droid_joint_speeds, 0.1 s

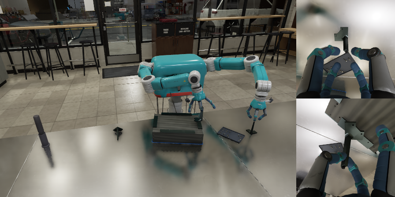R joints 91 23 -56 74 84 -90 -93, 527 22 191, 10 26 -96, -94 35 -1, 0, tips 0 -6 120, 75 0 122, 0 5 120, -75 0 122. L joints 97 60 -98 69 -70 78 77, 578 358 126, 0 0 -100, 61 80 0, 34, tips 0 24 123, 23 0 123, 0 -23 123, -24 0 123. Torso joints 347. Base. Camera 1515 -421 793, -89 10 -45, 13 99 -3

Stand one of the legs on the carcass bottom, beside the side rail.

[0.26, 0.19, -0.16, 0.34, 0.60, 0.06, -0.64, 1.00, 0.000, 0.000, 0.000, 0.000, 0.000, 0.000, 0.000, 0.000, 0.000, 0.000, 0.000, 0.000, 0.16, 0.08, 0.03, 0.04, 0.03, 0.14, 0.01, 0.73, 0.000, 0.000, 0.000, 0.000, 0.000, 0.000, 0.000, 0.000, 0.000, 0.000, 0.000, 0.000, -0.077, 0.000, 0.000, 0.00]
